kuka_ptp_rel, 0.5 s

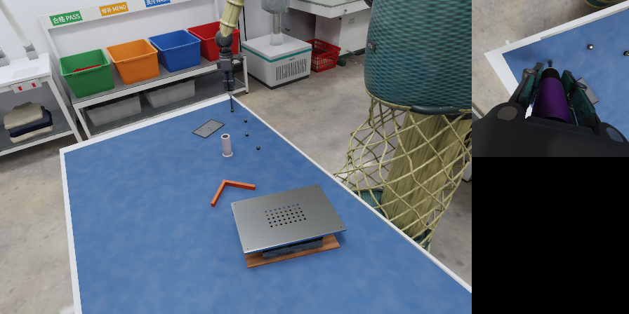R joints 127 19 -7 102 -13 -23 3, 704 -429 161, 0 0 -100, 19 98 0, 34. Torso joints 767. Base. Camera 724 1043 831, -1 -79 -61, -99 8 -9

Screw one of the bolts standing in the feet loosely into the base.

PTP_REL {A1 0.23, A2 2.81, A3 2.43, A4 -0.21, A5 -8.68, A6 -1.35, A7 -13.12}
GRIP(24.7)
